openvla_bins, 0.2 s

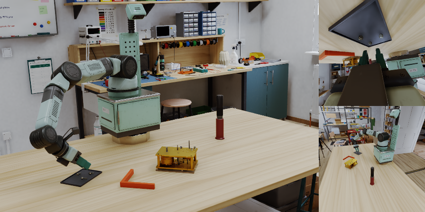R -297 233 1567, 54 54 65, -70 -14 70, 24. Camera 624, -4 -97 -23

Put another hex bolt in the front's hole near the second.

131 131 130 128 128 128 50
